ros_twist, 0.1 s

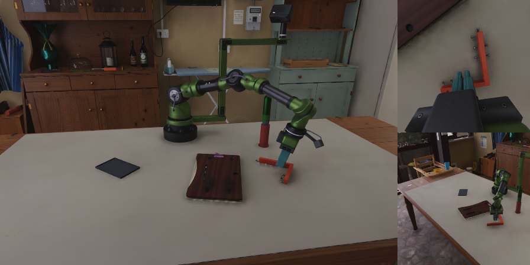R 427 338 43, -14 -21 -97, -80 59 -1, 7. Camera 1257 -93 507, -92 14 -36, 15 99 0

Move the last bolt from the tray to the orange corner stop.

twist: {linear: {x: -0.014, y: 0.035, z: -0.023}, angular: {x: -0.01, y: 0.00, z: 0.03}}
gripper: {position: 0.007}
